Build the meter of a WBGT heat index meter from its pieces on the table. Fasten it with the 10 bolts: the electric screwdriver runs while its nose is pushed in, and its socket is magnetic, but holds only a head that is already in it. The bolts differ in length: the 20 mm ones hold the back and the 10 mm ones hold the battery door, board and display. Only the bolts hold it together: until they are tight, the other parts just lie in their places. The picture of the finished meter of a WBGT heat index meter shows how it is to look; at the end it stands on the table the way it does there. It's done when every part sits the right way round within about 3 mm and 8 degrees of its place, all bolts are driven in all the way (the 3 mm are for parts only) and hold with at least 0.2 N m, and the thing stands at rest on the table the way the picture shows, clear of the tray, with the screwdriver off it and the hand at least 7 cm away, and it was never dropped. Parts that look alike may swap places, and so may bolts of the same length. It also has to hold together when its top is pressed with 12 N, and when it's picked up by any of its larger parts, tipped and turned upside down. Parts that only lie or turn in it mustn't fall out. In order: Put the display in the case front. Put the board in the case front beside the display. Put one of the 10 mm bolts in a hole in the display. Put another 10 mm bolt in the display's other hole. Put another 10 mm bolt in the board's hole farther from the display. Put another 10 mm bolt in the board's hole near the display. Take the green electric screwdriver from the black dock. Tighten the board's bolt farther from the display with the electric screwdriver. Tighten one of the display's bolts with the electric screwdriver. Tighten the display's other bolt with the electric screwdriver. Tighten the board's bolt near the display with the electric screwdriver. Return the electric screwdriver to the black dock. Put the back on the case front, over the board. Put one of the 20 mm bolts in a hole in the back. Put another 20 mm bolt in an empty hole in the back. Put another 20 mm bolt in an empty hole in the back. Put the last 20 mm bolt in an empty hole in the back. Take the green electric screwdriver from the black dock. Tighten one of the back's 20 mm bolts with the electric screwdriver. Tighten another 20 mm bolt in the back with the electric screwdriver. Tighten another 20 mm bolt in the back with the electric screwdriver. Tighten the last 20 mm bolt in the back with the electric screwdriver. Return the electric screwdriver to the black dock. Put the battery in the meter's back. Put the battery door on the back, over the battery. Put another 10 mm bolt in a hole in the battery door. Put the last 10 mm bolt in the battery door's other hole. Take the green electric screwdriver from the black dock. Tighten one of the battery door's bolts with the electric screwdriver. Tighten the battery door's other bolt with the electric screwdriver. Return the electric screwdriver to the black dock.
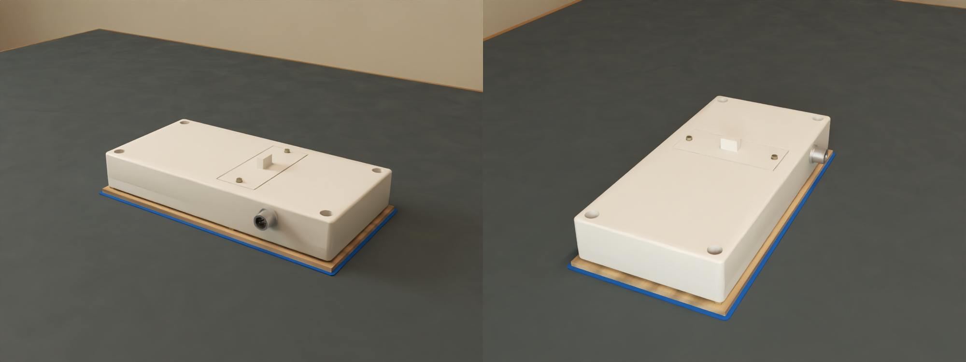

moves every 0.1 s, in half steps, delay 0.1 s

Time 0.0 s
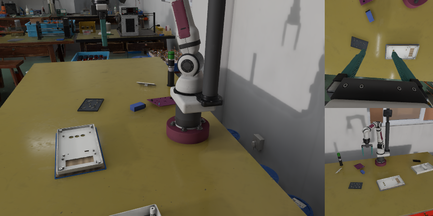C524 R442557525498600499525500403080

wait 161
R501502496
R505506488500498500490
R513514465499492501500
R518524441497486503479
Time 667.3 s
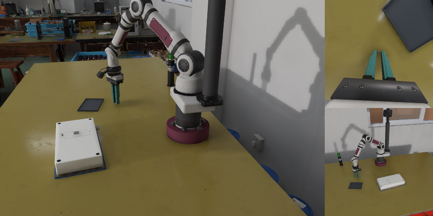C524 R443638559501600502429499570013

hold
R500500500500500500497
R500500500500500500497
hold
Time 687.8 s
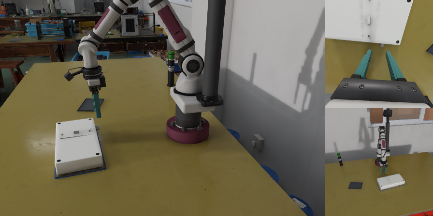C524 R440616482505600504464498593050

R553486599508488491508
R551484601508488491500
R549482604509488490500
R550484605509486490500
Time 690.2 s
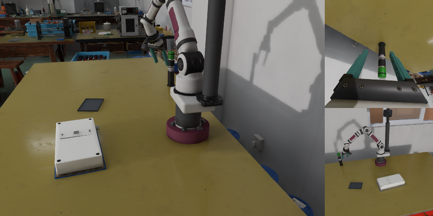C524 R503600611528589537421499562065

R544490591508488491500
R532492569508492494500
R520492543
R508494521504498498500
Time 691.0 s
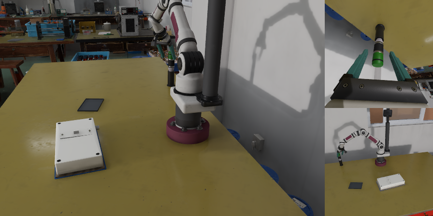C524 R511598629529585543417501555065

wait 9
R500502500
R504510504
R509522511
R514534518
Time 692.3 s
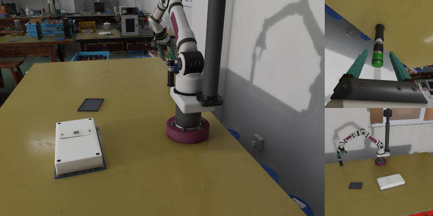C524 R511599630529585543417501555065

R516542518
R517544520
R517544520
R512536516
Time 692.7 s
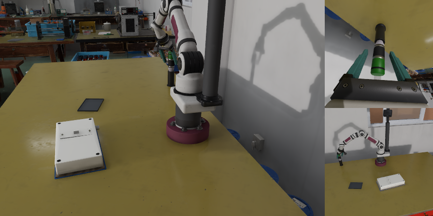C524 R515607633529585543417501555065

R506524511
R502512507
hold
hold
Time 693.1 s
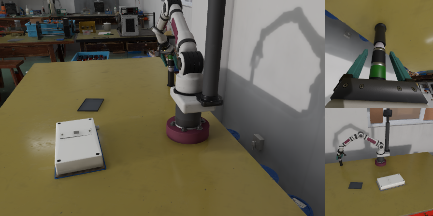C524 R516612636529585543417501555065

R500498500500500500460
R500498500500500500460
R500500500500500500460
hold
R500500500500500500460
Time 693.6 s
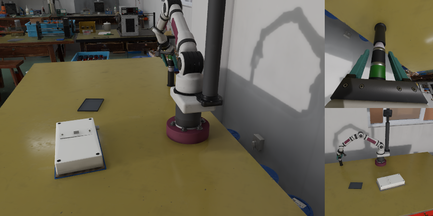C524 R516612636529585543417501555050

R500500500500500500463
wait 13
R500496500
R500490500
R500470500
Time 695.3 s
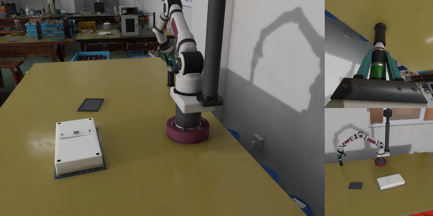C524 R516612636529585543417501555037

R499444501
R499420501
R499408501
R497410500
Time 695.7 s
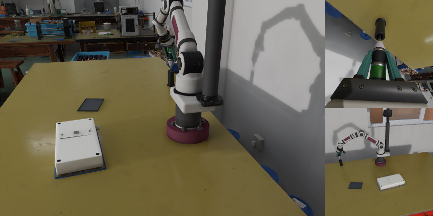C524 R516600636529585543417501555037

R499418499
R495438490500498500500
R486462477500494500500
R472484456501488499500
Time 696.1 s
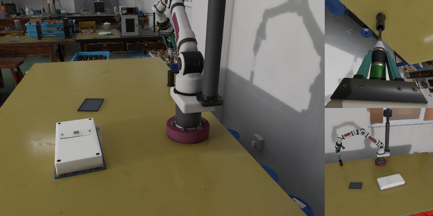C524 R515585635529585543416501554037

R459496433500482500500
R448502417499478501500
R443506411497476500500
R442506406497476500500
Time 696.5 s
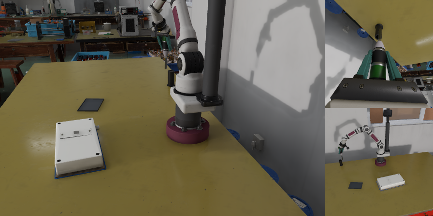C524 R508585623523585547410500544037

R440506405497476500500
R440506405497476500500
R439508404497476500500
R439508404497476500500
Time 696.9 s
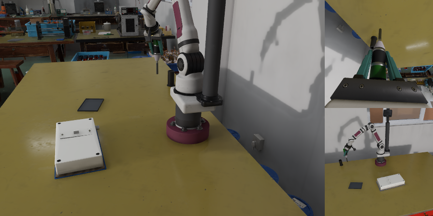C524 R494586602514585551403501526037

R439506404497476500500
R439504404497476500500
R440504405497476500500
R440506402496474502500
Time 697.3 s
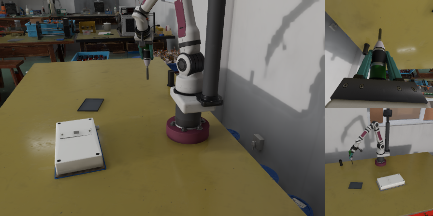C524 R482587583506585553400501509037

R442506401496474502500
R442506401497476500500
R442506404497476500500
R440506405497474500500
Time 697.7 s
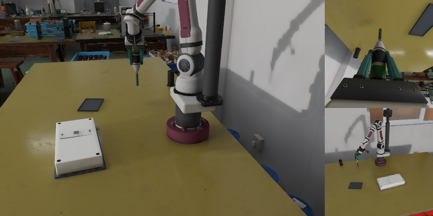C524 R470588563497585553400502492037

R442506404496474502500
R440506405496474502500
R438508405497474500500
R437508402497474500500
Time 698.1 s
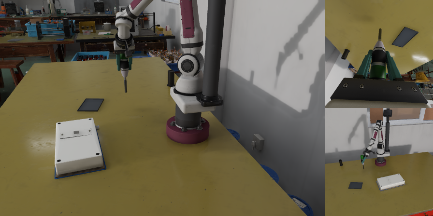C524 R457590544487585551404502474037

R437506400497474500500
R437504402497474500500
R436504404497474500500
R436504404496474502500
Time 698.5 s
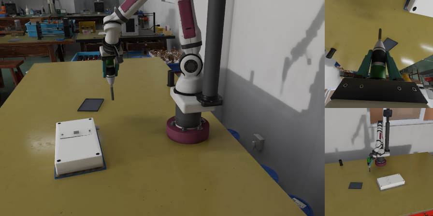C524 R444591524479585548410502457037

R436504401496474502500
R437504400497474500500
R437506400499474501500
R436508401499474501500
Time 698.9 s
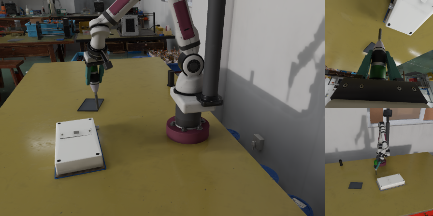C524 R431592504471586543419502442037

R439508401497474500500
R442506401497474500500
R442504401497474500500
R442504406499476501500
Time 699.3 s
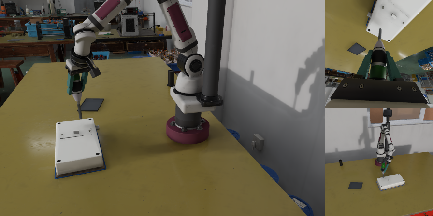C524 R419594484465586537430502428037

R446504413499478501500
R459504433497482503500
R474502457497488500500
R485500478499492501500
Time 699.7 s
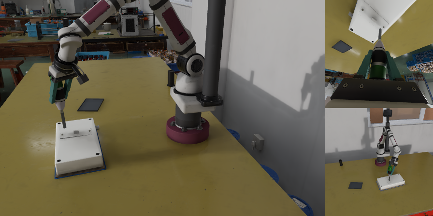C524 R409595468460586531440501420037

hold
hold
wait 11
R500500500
R500502500
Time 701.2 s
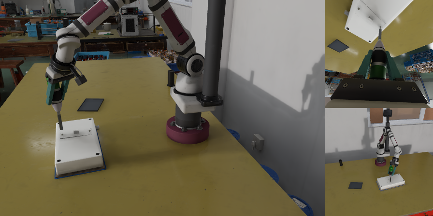C524 R408595467458586530442501418037

R500504500
R500506500
R500508500501500501500
R500510500
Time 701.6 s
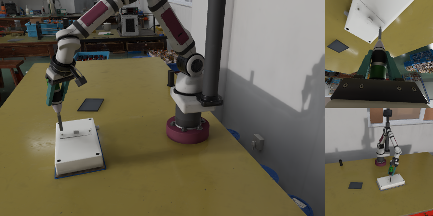C524 R408596467458586530442501418037

R500510500
R501508499
R503508500
R500506500500500503500
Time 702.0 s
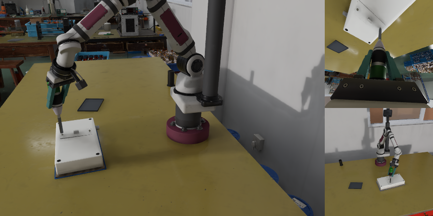C524 R407598467458585531442501418037

hold
R499502499
R500504500
R500506500
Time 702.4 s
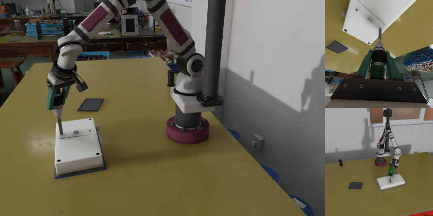C524 R407600467457585531442500418037

hold
R501508501
R501508501
R501508501
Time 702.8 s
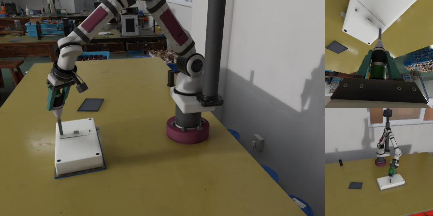C524 R407600467457585531443500418037

R501508499
R501508499
R501508499
hold
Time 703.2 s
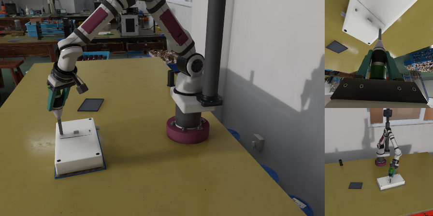C524 R407600467456584531442501418037

hold
hold
R503508500
hold
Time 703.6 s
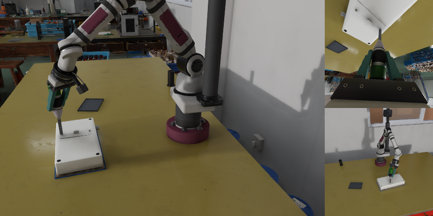C524 R407600467456584531442501418037

hold
R500508500
hold
hold
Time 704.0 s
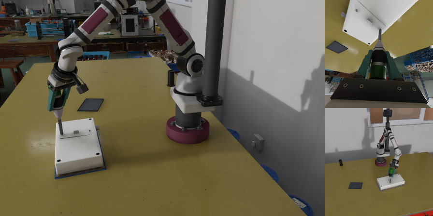C524 R407600467457584531442501418037

hold
R501510499
hold
hold
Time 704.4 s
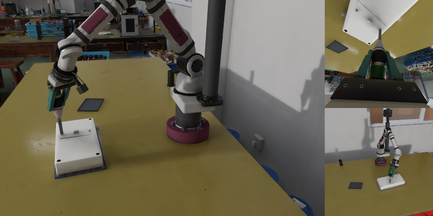C524 R407600467457584532442501418037

R500510500
hold
hold
R501512499
